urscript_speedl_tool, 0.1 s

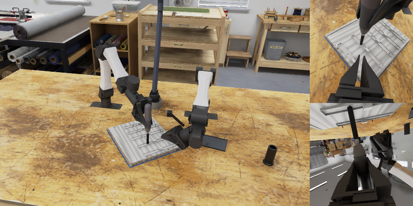R -19 658 974, 54 29 -79, 83 0 56, 31. L 55 711 951, -70 67 26, 37 3 93, 10. Camera 798, 1 49 87, 100 -2 0

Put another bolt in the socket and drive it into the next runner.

speedl(in_tool([0.005, -0.001, -0.001, 0.00, 0.00, 0.00]), a=5) # right
rq_move(165) # right
speedl(in_tool([-0.061, 0.022, -0.050, 0.04, -0.20, 0.60]), a=5) # left
rq_move(222) # left
